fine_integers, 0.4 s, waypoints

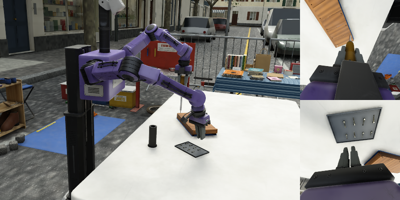R 630 -245 834, 16 21 -96, -79 61 0, 10. L 496 147 993, 0 0 -100, -98 19 0, 29. Base. Camera 610 -1597 1392, -17 95 -28, 98 19 3
62962,-24497,83399,-12750,25989,1675,1029,49639,14713,99284,19982,-24211,-66,2931,0,0,0

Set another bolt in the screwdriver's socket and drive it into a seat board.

63503,-25209,80599,-10669,27109,1147,1029,49622,14735,99349,20108,-24187,-6,0,-2,0,8
